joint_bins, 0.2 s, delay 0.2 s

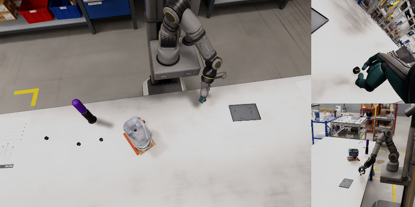R joints 9 20 53 134 -77 52 132, 373 152 12, 0 0 -100, 87 -50 0, 5, tips 15 27 90, 15 52 92, 5 37 62. Torso joints 432. Base. Camera 811 -130 870, -46 2 -89, 11 99 -4

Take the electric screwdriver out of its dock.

128 128 128 128 128 128 128 16 128 128 128 128 128 128 128 128 128 128 128 128 128
